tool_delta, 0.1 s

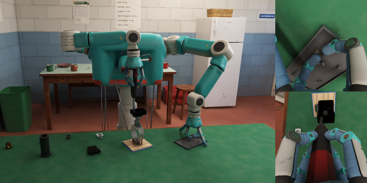R -14 272 1124, 3 100 1, -30 2 -95, 21, tips 0 -16 123, 17 0 123, 0 18 123, -17 0 122. L 297 584 1186, 0 100 0, 86 0 51, 9, tips 0 12 112, 96 0 109, 0 -11 112, -92 0 112. Base. Camera 587, 0 27 96, 100 -1 0

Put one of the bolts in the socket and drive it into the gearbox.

R500501505500499500485t501519489i470504480m505469479r527504482 L500500502500500500501t500501502i500500500m500499501r497500497
